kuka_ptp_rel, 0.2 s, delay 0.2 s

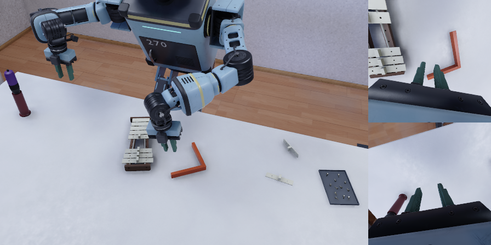R joints 99 66 -54 123 -89 107 54, 420 -330 171, 0 0 -100, 0 100 0, 40. L joints 123 25 -103 75 96 -90 55, 581 188 80, -13 14 -98, -10 98 15, 22. Torso joints 357. Base. Camera 1373 517 965, -70 -25 -67, -33 94 0

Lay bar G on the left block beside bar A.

R: PTP_REL {A1 -1.98, A2 -0.12, A3 0.62, A4 -0.02, A5 -1.00, A6 -0.38, A7 -0.30}
L: PTP_REL {A1 -0.43, A2 4.51, A3 -2.02, A4 3.39, A5 -0.83, A6 -2.40, A7 -6.68}
SET_torso({t1 6.4})
